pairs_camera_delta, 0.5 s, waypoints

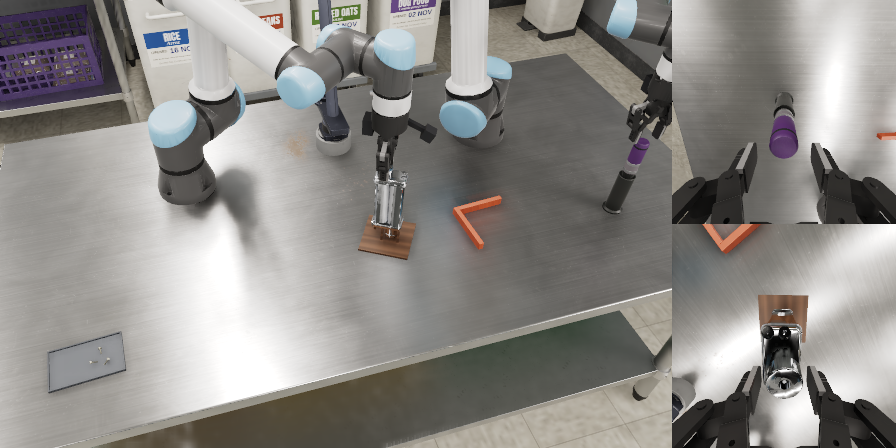R 109 -128 1256, 0 70 72, -25 69 -68, 46. L 704 -208 1314, 1 69 72, -96 21 -19, 54. Camera 1043, -1 -70 -72

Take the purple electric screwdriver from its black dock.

L: position x=+1 y=+38 z=+41 rotation rx=-0.4 ry=-0.1 rz=+0.1
